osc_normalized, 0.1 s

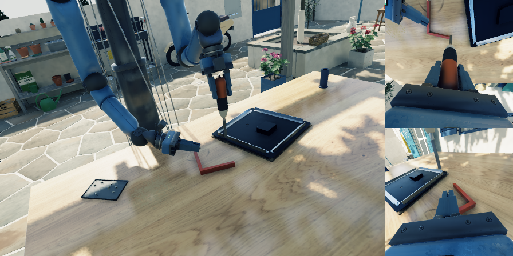R 492 29 836, 62 75 -25, 77 -64 1, 2. L 556 128 1038, 29 -8 -95, 28 96 1, 39. Base. Camera 1183 -272 1342, -80 35 -49, 47 87 -16

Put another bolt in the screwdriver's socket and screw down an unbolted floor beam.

[0.000, 0.000, 0.000, 0.000, 0.000, 0.000, 0.90, -0.057, -0.116, 0.015, 0.003, 0.005, -0.052, 0.37, 0.000, 0.000, 0.000]
